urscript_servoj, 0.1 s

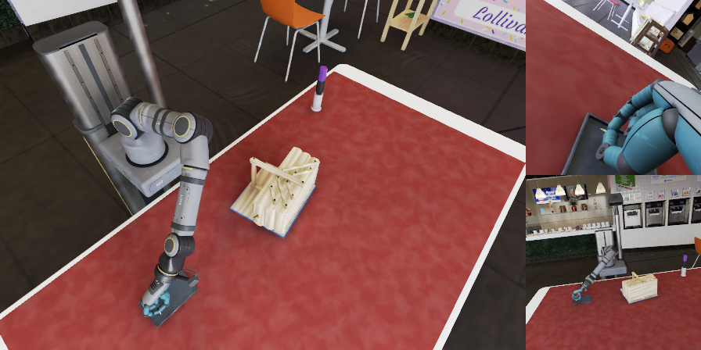R joints -18 70 -53 93 6 20 97, 498 -298 19, 23 -18 -96, -19 -97 14, 0, tips 15 34 90, 16 46 91, 5 36 58. Torso joints 516. Base. Camera 859 -283 946, -40 46 -79, 74 67 1
servoj([-0.3158, 1.2160, -0.9272, 1.6205, 0.1072, 0.3486, 1.6992])
rq_move(255)
set_thumb([0.015, 0.034, 0.090])
set_index([0.016, 0.046, 0.091])
set_middle([0.005, 0.036, 0.058])
set_torso([0.516])
set_base([0.000, 0.000, 0.0000])

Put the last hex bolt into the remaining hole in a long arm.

servoj([-0.3177, 1.2094, -0.9292, 1.6239, 0.1056, 0.3504, 1.6964])
rq_move(254)
set_thumb([0.015, 0.036, 0.089])
set_index([0.016, 0.044, 0.091])
set_middle([0.005, 0.037, 0.058])
